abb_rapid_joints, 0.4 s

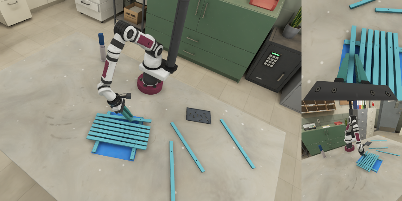R joints 7 44 112 20 57 12, 309 70 33, -24 47 -85, 89 45 0, 17. Camera 809 435 902, -59 -30 -75, -54 84 9
MoveAbsJ [6.7,44.1,112.2,20.3,57.1,11.5], vmax, fine, tool0;
g_MoveTo 16.5;

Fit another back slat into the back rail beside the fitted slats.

MoveAbsJ [6.6,44.7,111.7,20.3,57.0,11.7], vmax, fine, tool0;
g_MoveTo 0.4;
